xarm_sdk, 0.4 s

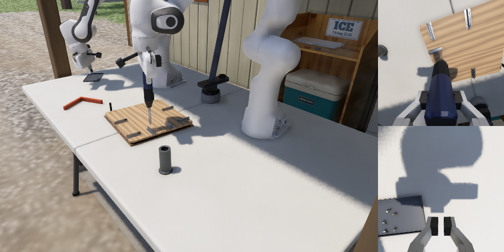R 380 -616 83, -23 23 -94, 68 73 1, 8. L 424 94 238, 1 -1 -100, -38 -93 1, 33. Camera 946 966 587, -56 -67 -48, -77 64 0
right.set_servo_cartesian([379.7, -616.5, 82.6, 179.5, -19.2, 137.2])
right.set_gripper_position(81)
left.set_servo_cartesian([424.1, 93.5, 238.2, 179.7, -0.5, -22.2])
left.set_gripper_position(355)

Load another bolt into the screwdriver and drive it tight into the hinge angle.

right.set_servo_cartesian([348.7, -697.5, 65.2, 179.5, -7.9, 150.1])
right.set_gripper_position(188)
left.set_servo_cartesian([424.2, 93.4, 239.5, 179.7, -0.5, -22.2])
left.set_gripper_position(0)
